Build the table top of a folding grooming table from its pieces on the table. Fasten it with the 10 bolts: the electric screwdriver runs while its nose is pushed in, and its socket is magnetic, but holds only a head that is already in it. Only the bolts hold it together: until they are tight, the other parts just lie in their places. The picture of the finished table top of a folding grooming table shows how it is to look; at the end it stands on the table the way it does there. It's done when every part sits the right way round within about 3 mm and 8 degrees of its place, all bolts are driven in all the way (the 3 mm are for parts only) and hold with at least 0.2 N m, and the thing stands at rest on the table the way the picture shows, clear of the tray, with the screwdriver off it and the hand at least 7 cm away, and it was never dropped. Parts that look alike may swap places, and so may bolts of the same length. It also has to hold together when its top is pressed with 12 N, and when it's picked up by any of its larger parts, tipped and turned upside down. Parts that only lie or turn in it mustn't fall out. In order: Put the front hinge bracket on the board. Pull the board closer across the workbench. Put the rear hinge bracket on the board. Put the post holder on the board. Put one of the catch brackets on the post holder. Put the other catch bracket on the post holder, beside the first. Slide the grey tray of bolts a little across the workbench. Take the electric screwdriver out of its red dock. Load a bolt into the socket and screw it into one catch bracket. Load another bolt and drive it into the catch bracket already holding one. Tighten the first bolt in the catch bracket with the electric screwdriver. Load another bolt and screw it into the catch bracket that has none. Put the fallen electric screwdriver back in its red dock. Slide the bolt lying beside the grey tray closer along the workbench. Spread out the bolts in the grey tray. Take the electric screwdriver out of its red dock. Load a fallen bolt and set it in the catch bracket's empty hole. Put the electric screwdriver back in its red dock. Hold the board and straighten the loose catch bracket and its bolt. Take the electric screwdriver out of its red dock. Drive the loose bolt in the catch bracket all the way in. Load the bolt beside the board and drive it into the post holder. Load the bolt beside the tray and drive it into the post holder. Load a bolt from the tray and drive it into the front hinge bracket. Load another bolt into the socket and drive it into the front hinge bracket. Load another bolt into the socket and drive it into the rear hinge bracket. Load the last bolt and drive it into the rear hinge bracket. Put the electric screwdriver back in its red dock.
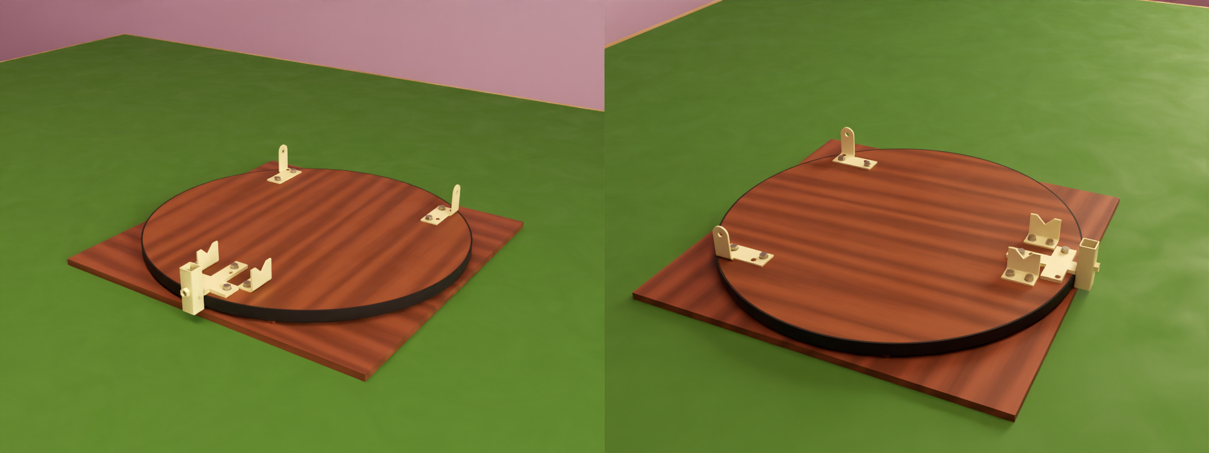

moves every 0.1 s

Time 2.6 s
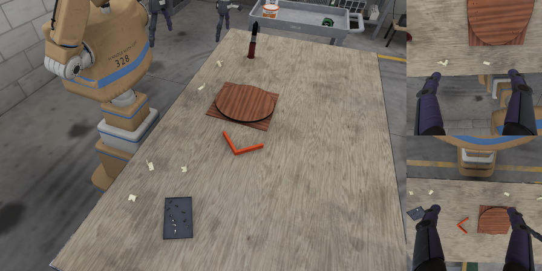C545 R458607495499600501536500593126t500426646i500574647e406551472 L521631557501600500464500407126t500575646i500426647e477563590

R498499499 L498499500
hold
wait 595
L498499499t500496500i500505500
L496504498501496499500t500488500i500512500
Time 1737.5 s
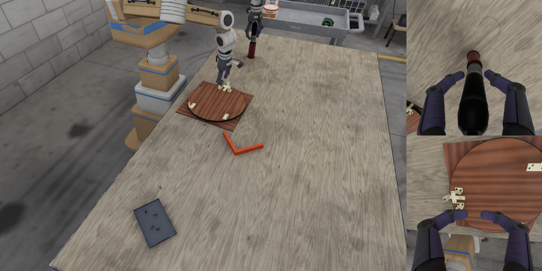C545 R522674521504598518452518414021t500481630i500519630e469584495 L572670632505600500588496548038t500528646i500473646e533579669

Lt500494500
Lt500494500i500505500
Lt500494500i500504500
Lt500499499i500504500
Lt500498499i500501500
Lt500490496i500513496
Lt500480492i500526489
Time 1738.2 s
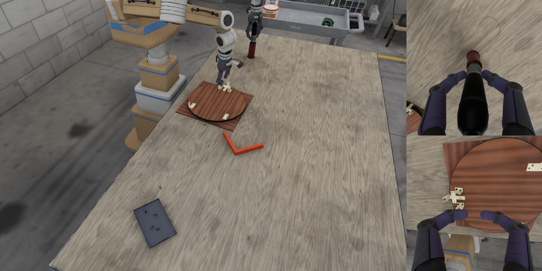C545 R522674521504598518452518414021t500481630i500519630e469584495 L572670632505600500588496548025t500521646i500479646e533580669

Lt500474488i500535482
L498500500
Lt500475489
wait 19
Rt500503500i500498500
R497499499500505500500t500506500i500495500 L498498500
R495498498500512501500 L498494500
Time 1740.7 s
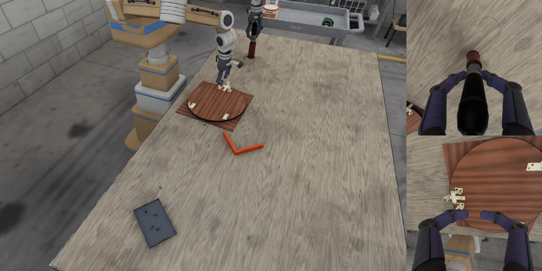C545 R522674521504598518451518414019t500482630i500518630e469584495 L572670632505600500588496548023t500520646i500480646e533579669

R492498495499520502500t500501500i500498500 L498486500499500501500
R490498493499528502500t500502498i500494497 L499477499
R488498492500535502500t500507496i500487493 L500468499499500502500
R487498492500539503500t500510494i500484490 L500463498499500502500
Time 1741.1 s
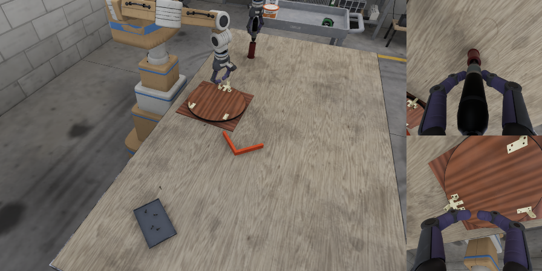C545 R519674518508599515424515437009t500486629i500512629e465586489 L572664632503600499588497548023t500520646i500480646e532575669

R487499491501541503500t500508496i500488494 L499460498499500502500
R487499491501542502500t500496504i500508506 L497457498e491477487
R487499491501542502500t500495504 L495461494500501501500
R487499491502543502500 L493468489500503500500
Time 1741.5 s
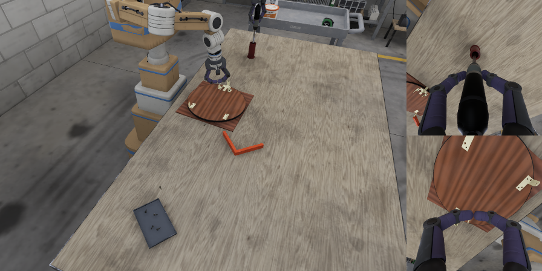C545 R514674514512599509401512501003t500489629i500509629e459589483 L572645630501600498588500547023t500520646i500480646e528566665

R487499491503542501500 L489482480500505500500
R488499491503541500500i500501500 L486495471500507500500
R490498492502537500500e492501494 L482506464501509500500
R492498493502531500500 L481512459500510500500e497508468
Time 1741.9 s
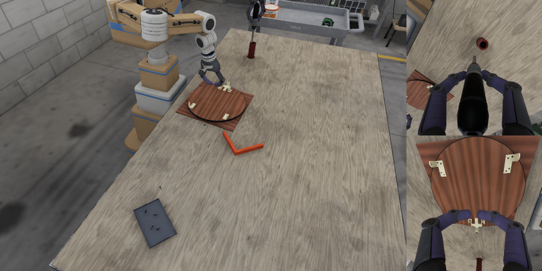C545 R510674510516599505419510558009t500487630i500512631e454591478 L567642618501600498593500538023t500520646i500480646e526564657

R494498495502521500500 L480514458500510500500
R496498498501511500500 L479513459500510500500
L480515462499510500500
R499499501500501500500 L483513465499509500500
